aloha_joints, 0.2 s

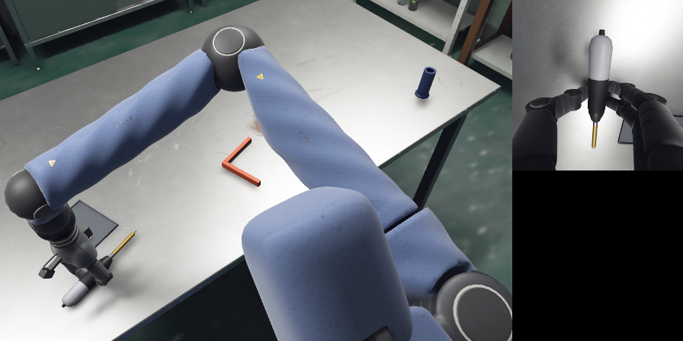R joints 107 -7 -107 97 -72 14 163, 614 258 23, 3 -5 -100, 86 50 0, 27, tips 0 -25 175, 15 24 178, -15 24 178. Torso joints 515. Base. Camera -23 142 997, 58 -30 -76, -46 -89 0
[1.875, -0.114, -1.862, 1.701, -1.263, 0.237, 2.847, 0.17, 0.000, -0.025, 0.175, 0.015, 0.024, 0.178, -0.015, 0.024, 0.178, 0.515, 0.000, 0.000, 0.000]

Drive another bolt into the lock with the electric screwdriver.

[1.876, -0.114, -1.862, 1.701, -1.263, 0.238, 2.846, 0.08, 0.000, 0.003, 0.163, 0.015, 0.001, 0.169, -0.015, 0.001, 0.169, 0.516, 0.000, 0.000, 0.000]
